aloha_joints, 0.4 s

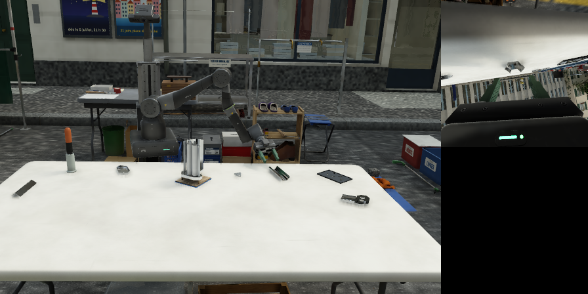R joints -68 72 77 -98 54 -30, 473 570 810, 90 7 -44, -4 100 8, 62. Torso joints 445. Base. Camera 2321 -213 1518, -92 25 -31, 26 97 2
[-1.189, 1.253, 1.338, -1.718, 0.950, -0.521, 0.57, 0.445, 0.000, 0.000, 0.000]

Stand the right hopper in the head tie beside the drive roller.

[-1.164, 1.315, 1.278, -1.743, 0.937, -0.516, 0.57, 0.445, 0.000, 0.000, 0.000]
